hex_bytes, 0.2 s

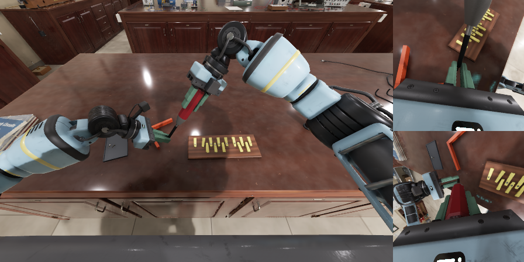R -20 284 347, -55 81 -22, 75 59 30, 33. L -116 411 309, 65 71 26, 38 0 -93, 10. Base. Head 0 50. Camera 506, 0 77 64, 100 0 0

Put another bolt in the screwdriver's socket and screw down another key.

7EC81D7957DF7F9807FFF7B281483C800800800E9A800800800800800
